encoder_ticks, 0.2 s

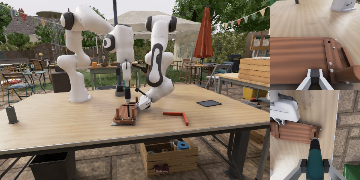R joints 27 21 10 105 -4 53 -47, 572 22 232, 0 1 -100, 100 -7 0, 31. L joints 11 28 9 142 88 54 13, 395 94 34, -21 -83 -52, -97 24 -1, 0. Camera 1301 -38 380, -96 13 -25, 14 99 -3
2356,2292,2166,3244,2003,2655,1513,31,2177,2362,2155,3660,3048,2662,2195,0

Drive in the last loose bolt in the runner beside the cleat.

2355,2294,2166,3244,2002,2653,1512,22,2179,2372,2156,3657,3051,2656,2191,0
